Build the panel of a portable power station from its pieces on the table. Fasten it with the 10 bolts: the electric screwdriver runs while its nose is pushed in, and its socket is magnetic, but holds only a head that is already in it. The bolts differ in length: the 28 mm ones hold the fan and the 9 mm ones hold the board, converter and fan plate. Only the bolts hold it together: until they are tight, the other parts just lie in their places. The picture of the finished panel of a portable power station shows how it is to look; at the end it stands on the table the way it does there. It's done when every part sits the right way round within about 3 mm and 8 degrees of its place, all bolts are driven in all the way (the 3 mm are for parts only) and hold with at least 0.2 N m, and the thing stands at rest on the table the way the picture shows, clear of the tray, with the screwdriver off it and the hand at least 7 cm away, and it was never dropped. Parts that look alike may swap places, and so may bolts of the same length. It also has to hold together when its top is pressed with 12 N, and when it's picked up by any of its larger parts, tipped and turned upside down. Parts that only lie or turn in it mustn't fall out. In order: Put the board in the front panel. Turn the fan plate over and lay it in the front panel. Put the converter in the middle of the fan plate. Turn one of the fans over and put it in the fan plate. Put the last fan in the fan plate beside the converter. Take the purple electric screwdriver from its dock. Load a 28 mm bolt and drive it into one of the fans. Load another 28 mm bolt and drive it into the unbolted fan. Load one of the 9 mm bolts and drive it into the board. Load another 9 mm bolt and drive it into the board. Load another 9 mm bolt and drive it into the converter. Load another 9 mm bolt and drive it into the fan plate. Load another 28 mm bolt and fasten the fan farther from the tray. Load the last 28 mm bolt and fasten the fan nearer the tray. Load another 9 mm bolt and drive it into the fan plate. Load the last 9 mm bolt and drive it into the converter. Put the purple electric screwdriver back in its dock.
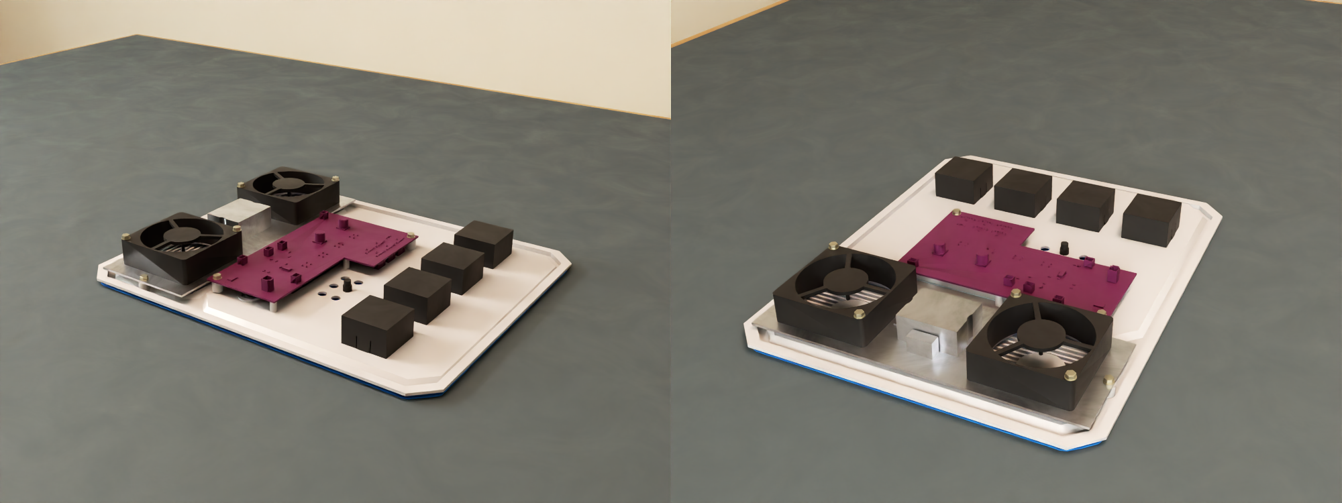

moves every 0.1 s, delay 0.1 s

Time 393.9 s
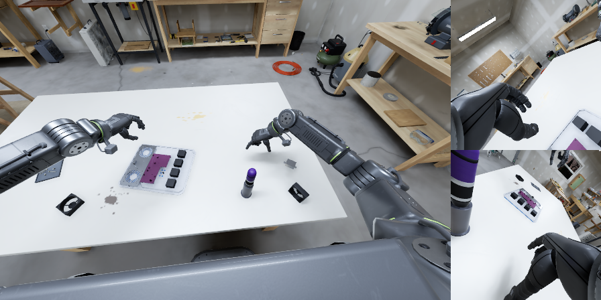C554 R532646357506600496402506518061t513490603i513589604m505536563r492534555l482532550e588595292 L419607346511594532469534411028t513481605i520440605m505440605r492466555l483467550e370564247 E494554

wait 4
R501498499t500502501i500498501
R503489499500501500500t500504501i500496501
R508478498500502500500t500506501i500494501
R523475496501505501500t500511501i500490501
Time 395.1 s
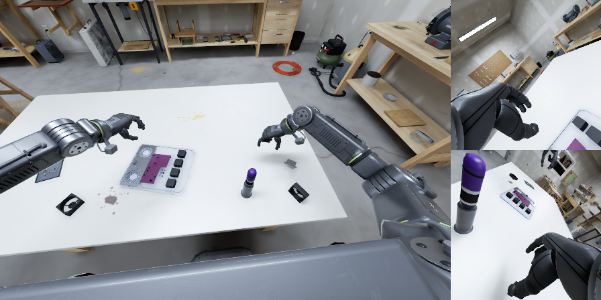C554 R544640356504600498404505528041t513503605i513577605m505536562r492534555l482532550e596592287 L419607346511594532469534411028t513481605i520440605m505440605r492466555l483467550e370564247 E494554

R569507491502516502500t501518499i501477498m500500497r500500497l500501498
R567513492502515502500t501529497i502469495l501500498
R562519492502514502500t500497500i500507500m500500501r500500501l500500501
R548527494501511502500t499487500m500500502
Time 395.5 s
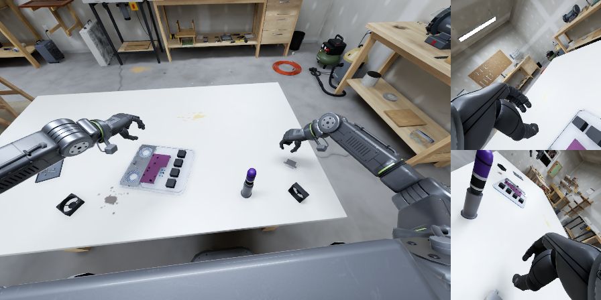C554 R565642354501600499410501543010t514522604i514552603m505536560r492534553l482533548e606588277 L419607346511594532469534411028t513481605i520440605m505440605r492466555l483467550e369564247 E494554

R533533495501508501500r500500502l500500501
R518532497i499508500r500500501l500500501
R508528498
R503518499
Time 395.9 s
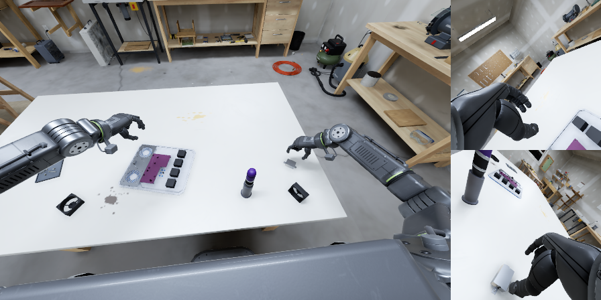C554 R575652353499600500414499551037t512505604i513574605m505536562r492534555l482532550e608589272 L419607347511594532469534411028t513481605i520440605m505440605r492466555l483467550e369564247 E494554

hold
hold
hold
hold
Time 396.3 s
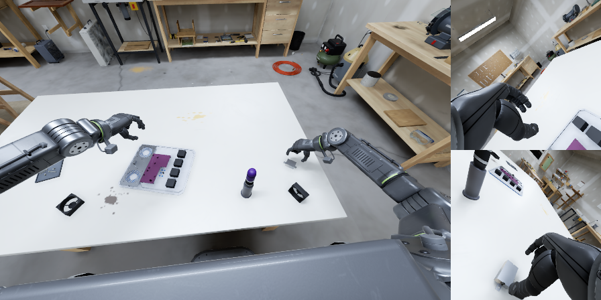C554 R576655353499600500414499551038t512504604i512574605m505536562r492534556l482532550e607591272 L419607346511594532469534411028t513481605i520440605m505440605r492466555l483467550e369564247 E494554

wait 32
R500500499
R500508498500499500500
R500520498
R500529498
R501532498500499500500
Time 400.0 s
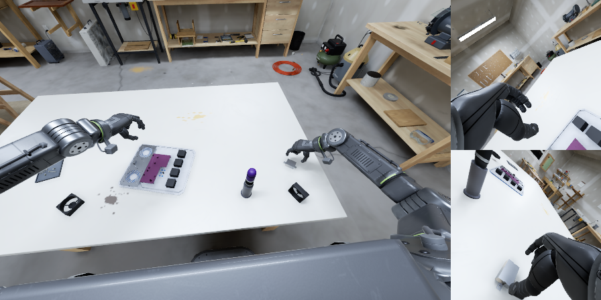C554 R576657352500600500414499551038t512504604i512574605m505536562r492534556l482532550e606592272 L419607346511594532469534411028t513481605i520440605m505440605r492466555l483467550e369564247 E494554

R501527499500499499500
R501520499
R500514499
R500510499
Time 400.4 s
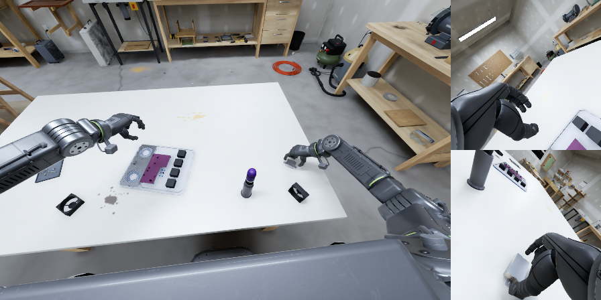C554 R576666352500600500413500550038t512504604i512574605m505536562r492534556l482532550e602597274 L419607346511594532469534411028t513481605i520440605m505440605r492466555l483467550e369564247 E494554

R500506499
R500503499500500500500
hold
R500500499
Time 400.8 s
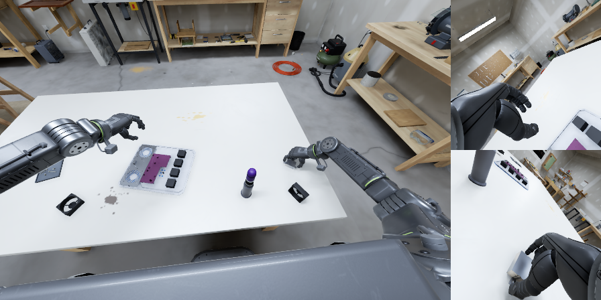C554 R576669352500600500413500550038t512504604i512574605m505536562r492534556l482532550e601598274 L419607346511594532469534411028t513481605i520440605m505440605r492466555l483467550e369564247 E494554

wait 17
Rt500502500
Rt500506500i500496500
hold
Rt500505500i500496500
Rt500504500i500496500
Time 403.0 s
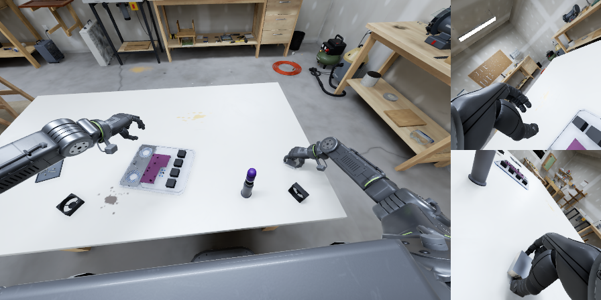C554 R576669352500600500413500550031t512510604i512570605m505536562r492534556l482532550e601598274 L419607346511594532469534411028t513481605i520440605m505440605r492466555l483467550e369564247 E494554

Rt500504500i500495500
hold
Rt500504500i500495500
Rt500504500i501500500
Ri500501500
Rt500501500i500496500
Rt501505499i501491499m500500499r500500498l500501498
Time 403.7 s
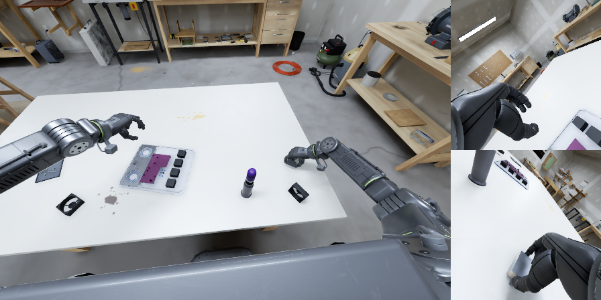C554 R576669352500600500413500550024t512515604i513567606m505536562r492534556l482532550e601598274 L419607346511594532469534411028t513481605i520440605m505440605r492466555l483467550e369564247 E494554

Rt501509498i501487498m500500497l501500498
Rt501510498i501489498r500500497
Rt501512498i501489498m500500497l501500498
Rm500500497r500500498
Rr500500498l500500498
Rm500500497r500500498l500500498
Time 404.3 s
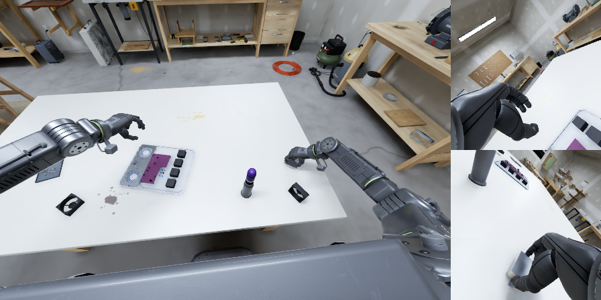C554 R576669352500600500413500550022t513516604i513563605m505537558r492534552l483533547e601598274 L419607346511594532469534411028t513481605i520440605m505440605r492466555l483467550e369564247 E494554

Rr500500498
Rm500500498r500500498l500500498
Rm500500498r500500498
Rr500501498l500501498
Rt500511498m500501498
hold
Rr500501499l500501499
